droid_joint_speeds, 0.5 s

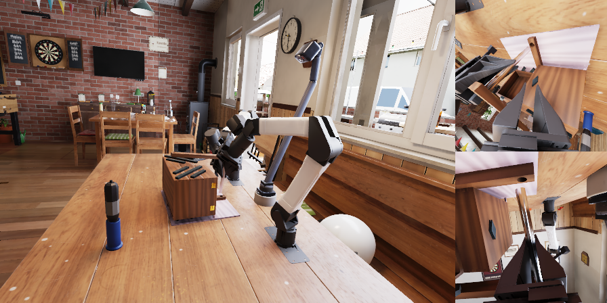R joints 37 -34 155 0 36 -32, 195 -45 120, -8 95 -30, -99 -11 -10, 14. L joints 61 -22 120 43 95 41, 195 32 164, 38 -51 -77, 38 85 -36, 20. Camera 474 923 483, -28 -93 -24, -96 27 7

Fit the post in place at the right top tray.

[0.02, 0.03, 0.08, -0.16, 0.00, 0.00, 0.94, 0.00, 0.00, 0.00, 0.00, 0.00, 0.00, 0.74]
